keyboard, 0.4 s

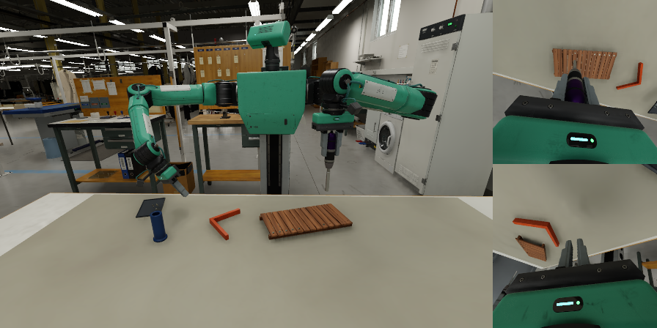R -261 418 858, 55 83 5, -57 33 75, 10. L 255 225 721, 0 100 0, -100 0 -9, 29. Base. Camera 515, -1 33 94, 100 4 0

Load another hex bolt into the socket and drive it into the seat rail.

R> a85 f2 w27 i13 e21 j1 L> x29
